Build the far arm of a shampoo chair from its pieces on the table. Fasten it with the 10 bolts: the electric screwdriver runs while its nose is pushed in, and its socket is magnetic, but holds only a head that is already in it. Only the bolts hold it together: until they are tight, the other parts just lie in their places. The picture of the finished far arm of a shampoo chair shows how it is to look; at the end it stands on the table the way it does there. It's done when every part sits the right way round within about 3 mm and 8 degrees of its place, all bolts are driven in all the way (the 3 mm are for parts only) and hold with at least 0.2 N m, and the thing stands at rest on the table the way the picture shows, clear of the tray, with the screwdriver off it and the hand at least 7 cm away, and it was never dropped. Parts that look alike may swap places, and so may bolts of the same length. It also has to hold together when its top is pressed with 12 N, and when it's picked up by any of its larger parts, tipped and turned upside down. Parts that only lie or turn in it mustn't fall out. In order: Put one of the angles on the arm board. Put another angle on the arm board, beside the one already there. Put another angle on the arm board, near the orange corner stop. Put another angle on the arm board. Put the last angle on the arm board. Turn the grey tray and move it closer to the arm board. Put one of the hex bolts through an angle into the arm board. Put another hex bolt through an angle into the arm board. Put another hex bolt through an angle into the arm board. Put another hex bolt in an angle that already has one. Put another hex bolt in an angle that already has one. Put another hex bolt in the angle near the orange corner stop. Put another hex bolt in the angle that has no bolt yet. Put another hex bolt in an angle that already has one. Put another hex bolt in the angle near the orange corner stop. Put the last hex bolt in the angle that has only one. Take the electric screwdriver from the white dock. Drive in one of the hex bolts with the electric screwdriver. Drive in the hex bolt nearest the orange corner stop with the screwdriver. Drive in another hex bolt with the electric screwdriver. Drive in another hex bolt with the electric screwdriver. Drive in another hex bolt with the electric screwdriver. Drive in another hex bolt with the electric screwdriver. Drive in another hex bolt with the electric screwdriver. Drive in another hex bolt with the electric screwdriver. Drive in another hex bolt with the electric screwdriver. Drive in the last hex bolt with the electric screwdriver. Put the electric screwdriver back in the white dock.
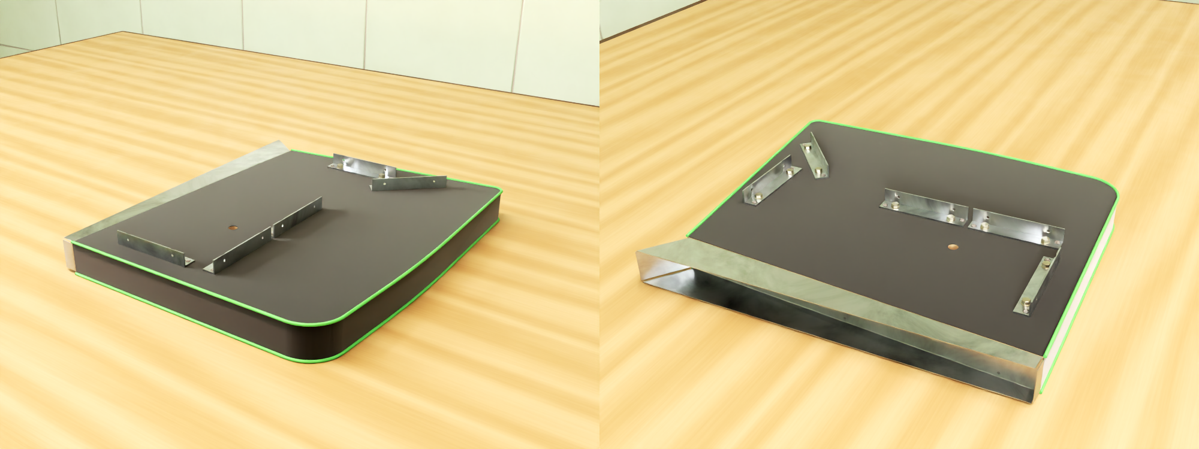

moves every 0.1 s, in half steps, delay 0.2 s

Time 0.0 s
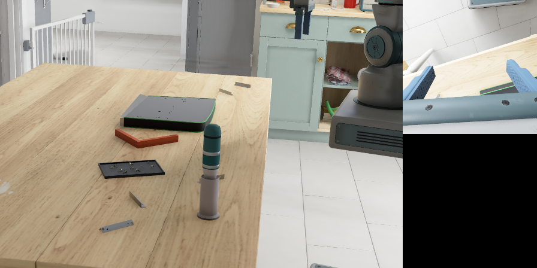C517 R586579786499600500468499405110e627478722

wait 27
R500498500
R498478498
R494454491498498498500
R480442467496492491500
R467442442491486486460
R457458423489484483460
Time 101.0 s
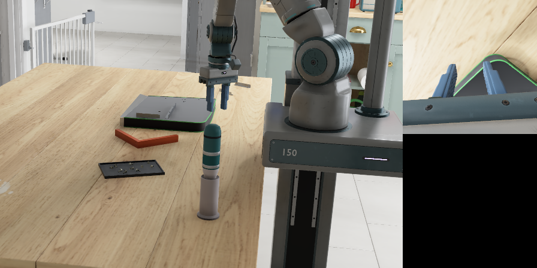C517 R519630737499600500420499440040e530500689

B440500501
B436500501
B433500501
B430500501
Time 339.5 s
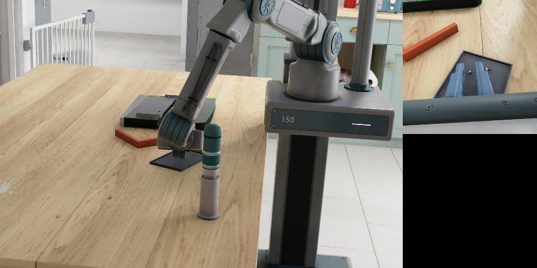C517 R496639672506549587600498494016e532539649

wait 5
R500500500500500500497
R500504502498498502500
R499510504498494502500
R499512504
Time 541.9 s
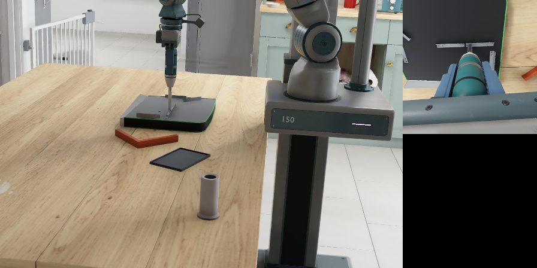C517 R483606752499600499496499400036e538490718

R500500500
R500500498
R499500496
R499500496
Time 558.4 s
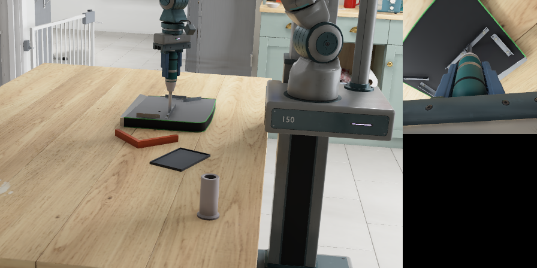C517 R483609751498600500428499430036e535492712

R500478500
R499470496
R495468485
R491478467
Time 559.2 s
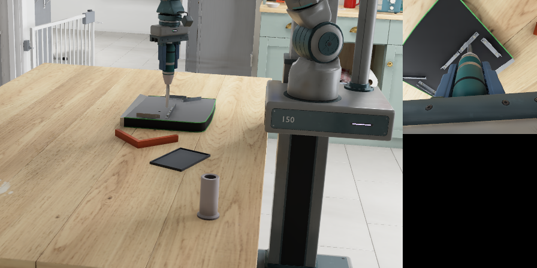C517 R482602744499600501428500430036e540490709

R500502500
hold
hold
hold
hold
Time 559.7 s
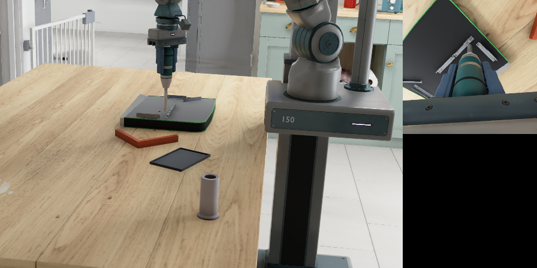C517 R480604740499600501428500430036e539491707

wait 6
R502500498
R508502493498500500500
R510504492
R508504493
R503504496
R500504498
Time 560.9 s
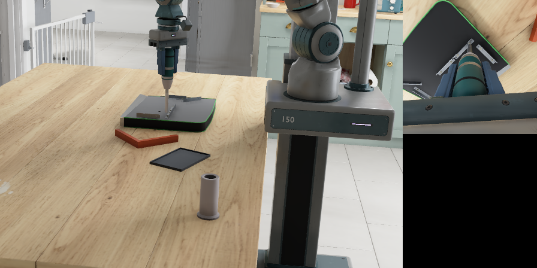C517 R481605740499600500428500430036e539491707

R500506500
R500504500
R500502500
hold
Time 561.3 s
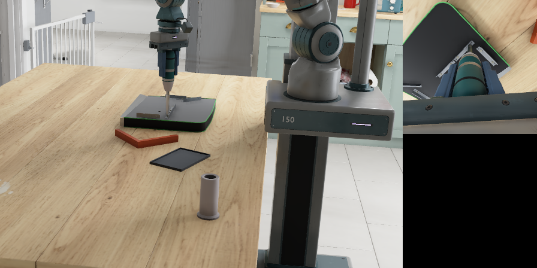C517 R482606739499600500428500430036e538491707

R500500500
hold
hold
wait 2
R500500500500498500500
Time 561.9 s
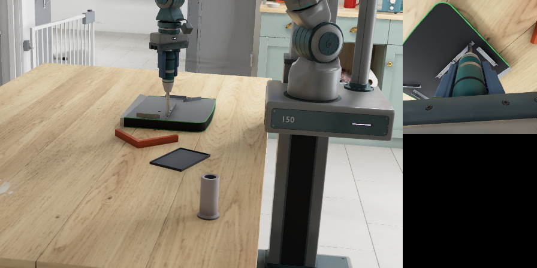C517 R482607739499600500428500430036e538491707

R500500500500484500500
R500500500500470500500
R500500500500464500500
R500500500500462500500
R500500500500462500500
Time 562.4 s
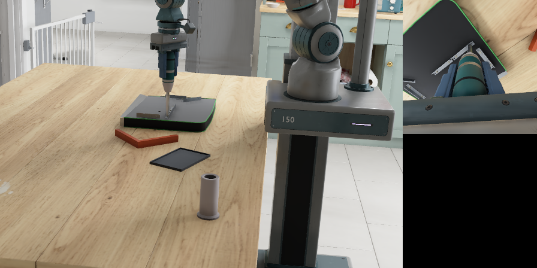C517 R482607739499600500439500420036e538491708

R500500500500462500500
R500500500500462500500
R500500500500462500500
R500500500500462500500
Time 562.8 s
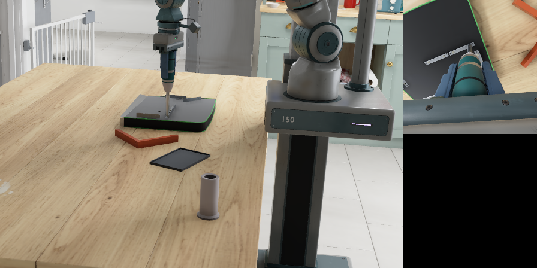C517 R482607739500600500461499408036e539490710

R500500500500462500500
R500500500500462500500
R500500500500464500500
R500500500500478500500
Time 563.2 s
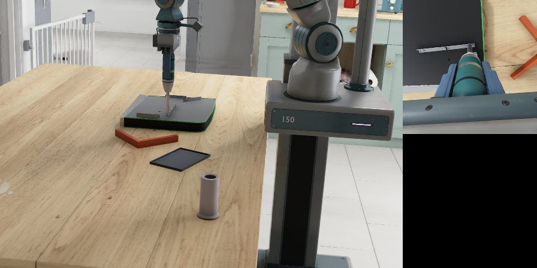C517 R482607739500600499489499401036e539490712

hold
hold
hold
hold
hold
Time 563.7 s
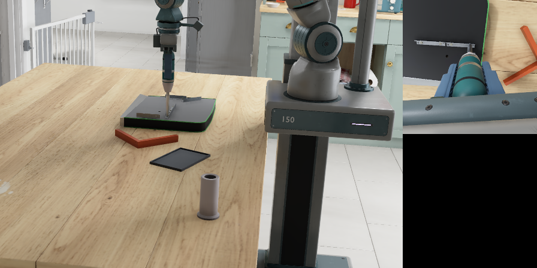C517 R482607740500600499506499400036e540489714

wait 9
R500490500
R500476500
R500472502500506500500
R500478502500516500500
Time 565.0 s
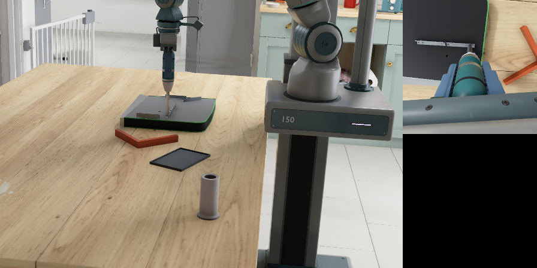C517 R482606740500600499506499400036e540489714

R498486502500526500500
R496490501500532500500
R496492501500536500500
R493496503500538500500
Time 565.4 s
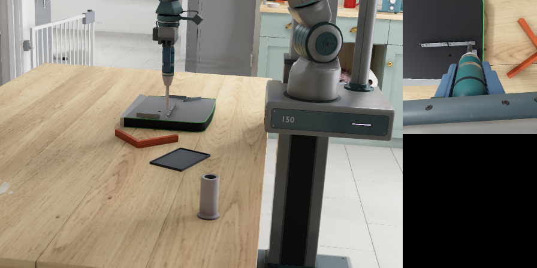C517 R482602740500600499492499400036e542488713

R493500503500538502500
R495504503502536502500
R498506502502526500500
R498506500500514500500
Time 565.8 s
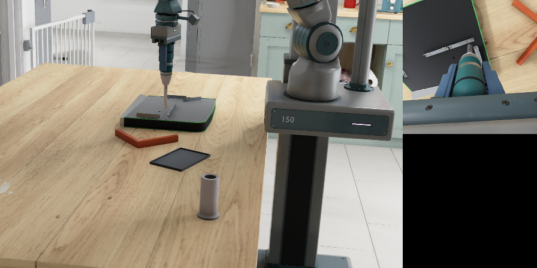C517 R480602740499600500465499407036e541489711

R500502500500506500500
hold
R500498500
hold
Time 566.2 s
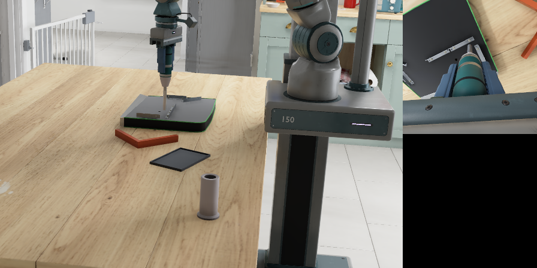C517 R480603740499600500455500411036e540490710

hold
hold
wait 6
R504502499
R509510496498500498500
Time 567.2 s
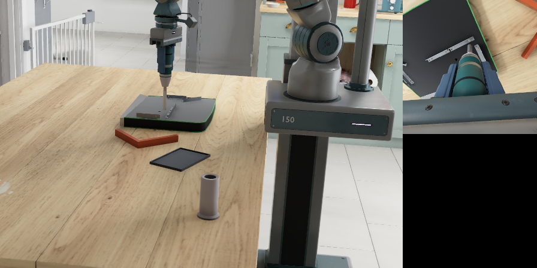C517 R480603740499600500455500410036e540490710

R511512494
R509510498
R504506499
R502504498
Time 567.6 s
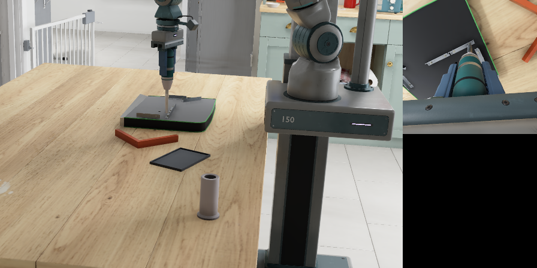C517 R481605739500600500455500410036e539490710

R500504498
R500502500
R500502500
hold
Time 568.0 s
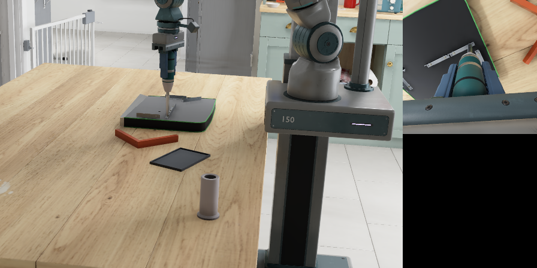C517 R482607739500600500455500410036e539490710

R502500500
hold
R500498500
hold
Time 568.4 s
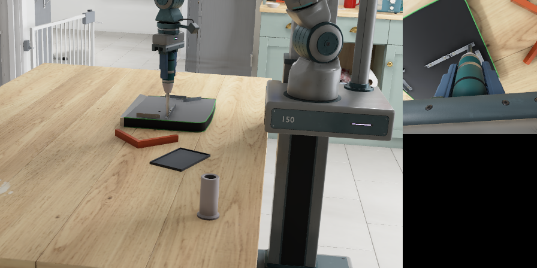C517 R482607739500600500455500410036e538491710

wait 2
R500502500
R500506500
R500508500
R500510500
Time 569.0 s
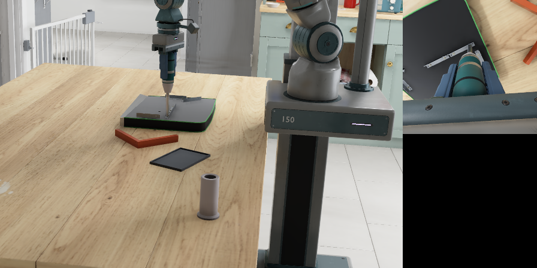C517 R482608739500600500455500410036e538491710

R500510500
R500510500
hold
hold
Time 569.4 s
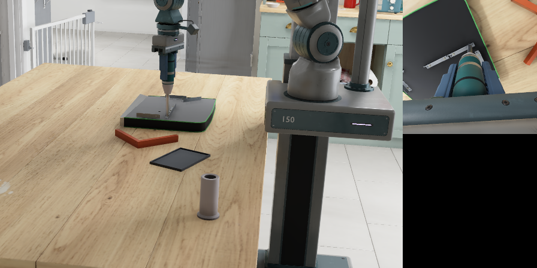C517 R482608739500600500455500411036e537491710

hold
hold
hold
R500508500
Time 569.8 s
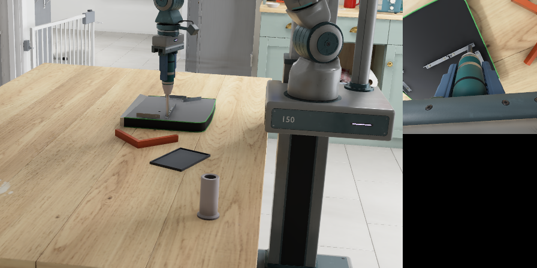C517 R482609739500600500455500411036e537491710

hold
hold
hold
hold
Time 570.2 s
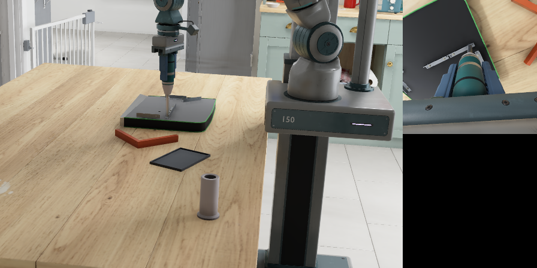C517 R482609739500600500455500410036e537491710

hold
hold
R500508500
hold
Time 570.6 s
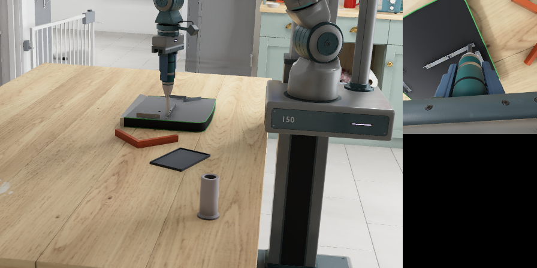C517 R482609739500600500455500410036e537491710

hold
hold
hold
hold
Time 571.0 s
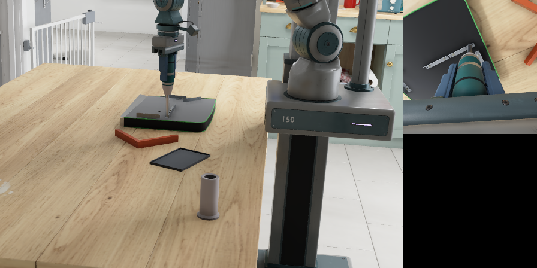C517 R482609739500600500455500410036e537491710

hold
hold
hold
hold
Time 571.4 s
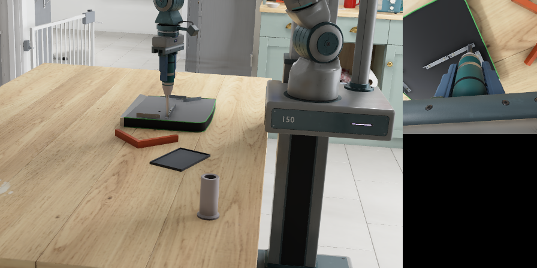C517 R482609739500600500455500410036e537491710

hold
hold
hold
hold
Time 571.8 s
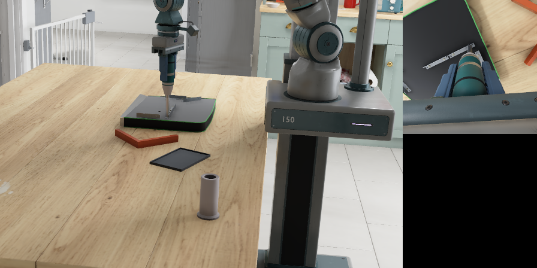C517 R482609739500600500456500410036e537491710

hold
hold
hold
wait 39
R500496500
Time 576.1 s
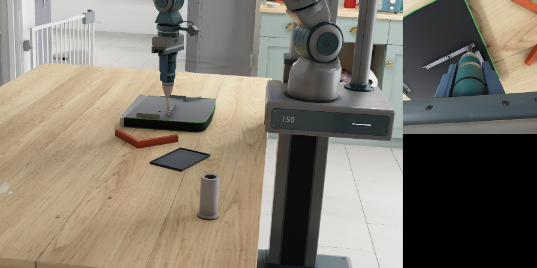C517 R482609739500600500455500410036e537491710

R500488500
R500482500
R500472498
R502460488500496500500
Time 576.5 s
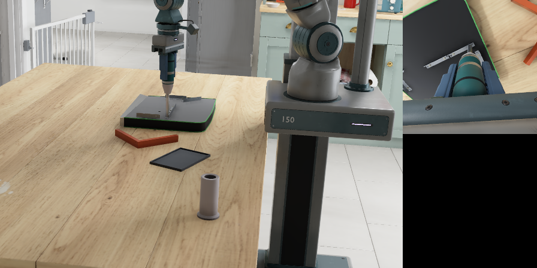C517 R482608739500600500455500410036e538491710

R504454472500492500500
R512454445500486500500
R518456422500480500500
R521462408500478500500
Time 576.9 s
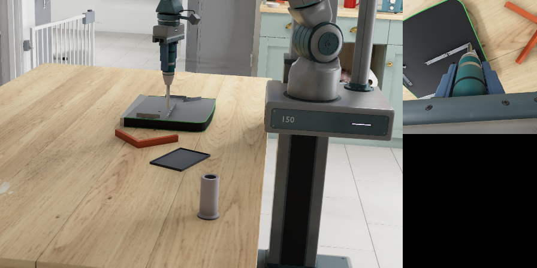C517 R482599735500600500459500409036e543488709

R520468404500480500500
R518472404500482500500
R516474403498484500500
R517476401498484500500
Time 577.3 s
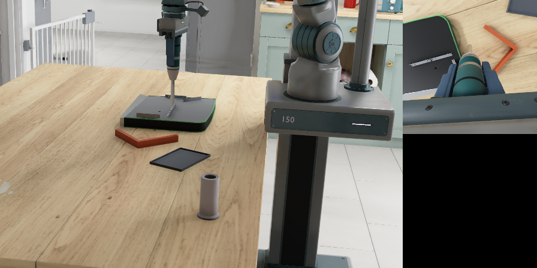C517 R487592715500600500473500404036e555483707

R517478401500482500500
R517480401500482500500
R519482402500484500500
R519484402498484500500
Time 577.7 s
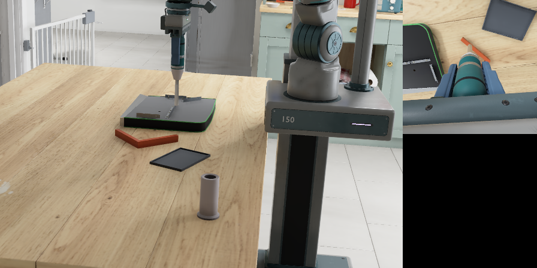C517 R490587694500600500486500401036e561482705

R519486402498484500500
R521486402500484500500
R521484400500484500500
R520486398500484502500
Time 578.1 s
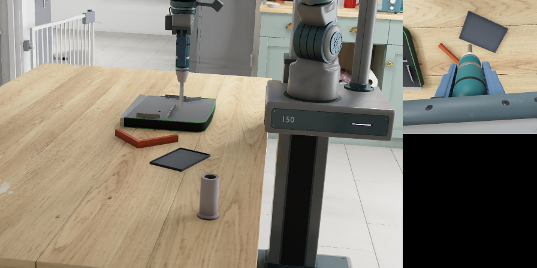C517 R494584673500600500498500400036e564482701

R518490397500484500500
R517492399498486500500
R519492402498486500500
R521490400500484500500
